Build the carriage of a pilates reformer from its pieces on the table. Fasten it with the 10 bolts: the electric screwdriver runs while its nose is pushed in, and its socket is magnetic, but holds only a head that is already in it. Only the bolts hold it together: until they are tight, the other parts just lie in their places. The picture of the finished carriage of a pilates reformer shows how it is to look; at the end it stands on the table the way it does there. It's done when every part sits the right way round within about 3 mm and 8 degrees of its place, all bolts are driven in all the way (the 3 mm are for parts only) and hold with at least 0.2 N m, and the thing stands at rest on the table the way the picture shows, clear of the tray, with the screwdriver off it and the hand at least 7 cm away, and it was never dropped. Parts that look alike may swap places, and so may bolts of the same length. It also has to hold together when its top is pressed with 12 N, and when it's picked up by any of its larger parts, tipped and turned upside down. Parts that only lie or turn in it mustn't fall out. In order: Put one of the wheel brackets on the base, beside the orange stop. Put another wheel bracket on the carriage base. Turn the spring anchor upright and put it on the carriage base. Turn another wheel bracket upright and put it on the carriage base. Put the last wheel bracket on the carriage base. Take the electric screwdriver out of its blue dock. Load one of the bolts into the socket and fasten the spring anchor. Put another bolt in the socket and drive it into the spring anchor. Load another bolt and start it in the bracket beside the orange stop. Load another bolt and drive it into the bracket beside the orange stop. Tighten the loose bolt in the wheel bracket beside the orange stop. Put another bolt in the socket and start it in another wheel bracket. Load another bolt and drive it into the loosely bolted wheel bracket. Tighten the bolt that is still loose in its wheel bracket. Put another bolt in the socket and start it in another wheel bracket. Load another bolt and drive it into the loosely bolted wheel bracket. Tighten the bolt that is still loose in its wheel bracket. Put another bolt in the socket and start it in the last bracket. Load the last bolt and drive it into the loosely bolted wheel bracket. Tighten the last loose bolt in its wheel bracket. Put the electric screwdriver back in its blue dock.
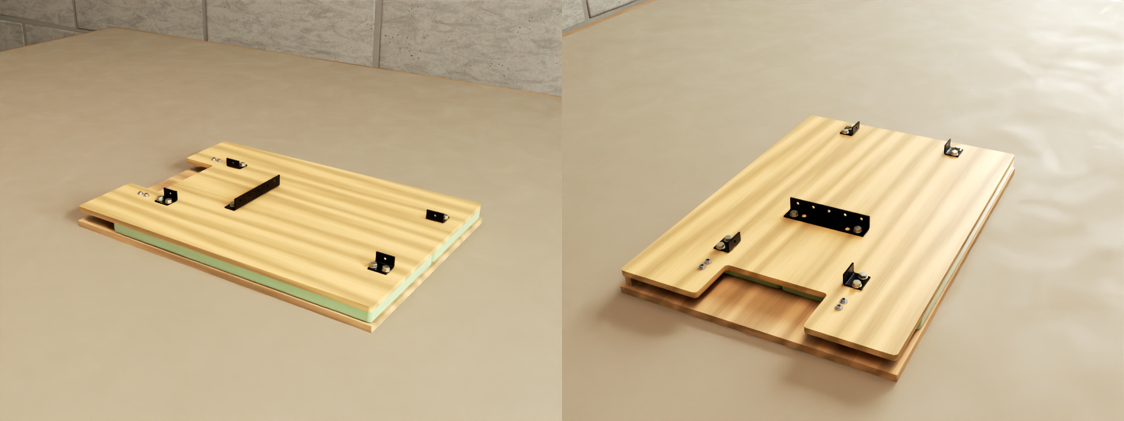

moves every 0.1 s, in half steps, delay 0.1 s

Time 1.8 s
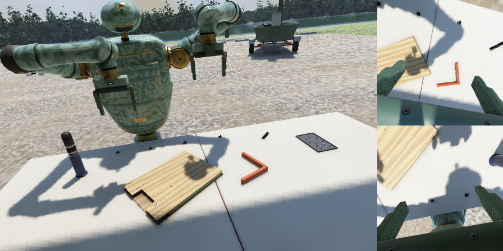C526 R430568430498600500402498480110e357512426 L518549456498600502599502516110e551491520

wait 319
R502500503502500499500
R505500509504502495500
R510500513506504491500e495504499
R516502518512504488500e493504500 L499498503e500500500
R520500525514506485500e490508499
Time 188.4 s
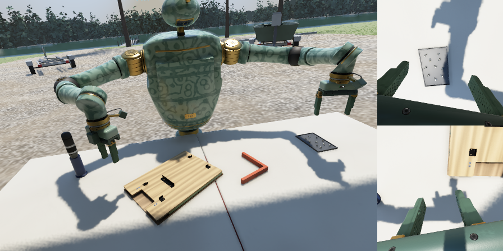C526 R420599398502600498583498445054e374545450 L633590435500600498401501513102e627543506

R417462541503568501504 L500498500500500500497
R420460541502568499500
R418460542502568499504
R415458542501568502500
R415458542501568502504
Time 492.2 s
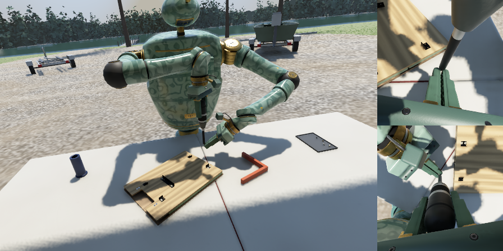C526 R507584445498600498448497415035e438531424 L509621443420560503505501600002e609566481

hold
R499498503
R498498501
R497498499500502500500
R499498498500508500500
R500498500500514500500
R501498502498512501500
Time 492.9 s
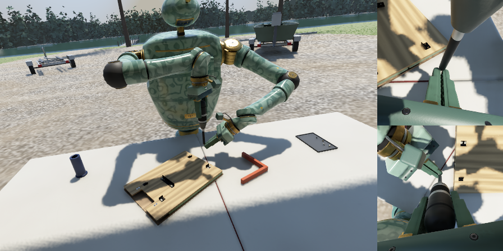C526 R507584445499600498446498416035e438531424 L509621443420560503505501600002e609566481

R501498502498502501500e504506500
R501498502500484500500
R500500500500472500500
R498500501500478500500
hold
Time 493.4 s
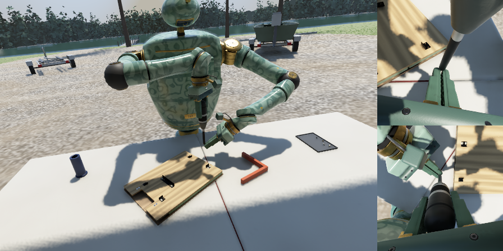C526 R507584445498600498451497413035e438533424 L509621443420560503505501600002e609566481

R499500503500506500500
R499500503500516500500
hold
hold
hold
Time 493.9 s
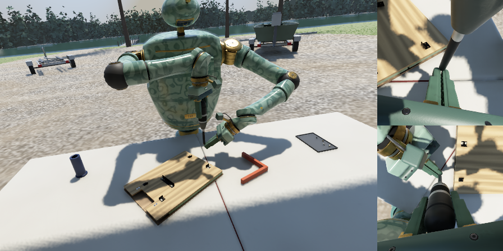C526 R507584445498600498448497415035e438532424 L509621443420560503505501600002e609566481

L500498500501500502500
hold
hold
hold
hold
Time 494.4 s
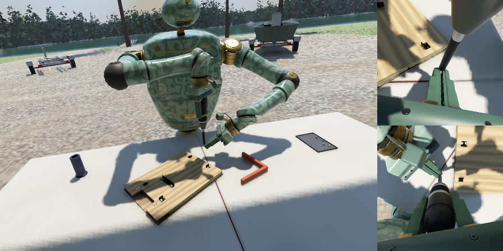C526 R507584445498600498448497415035e438532424 L509621443420559504505501600002e609566481

R498498501500500500500
hold
hold
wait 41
L498498501500500500514
L498498501500500500508
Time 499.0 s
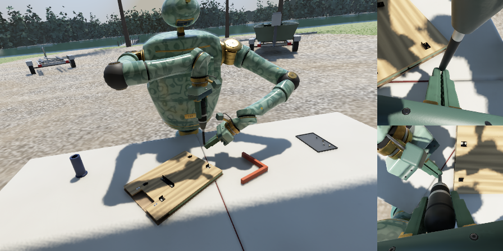C526 R507584445499600498448497415035e438532424 L509621443420559504505501600002e609566481

hold
R501496502 L501500502
hold
R501494502
R500492500
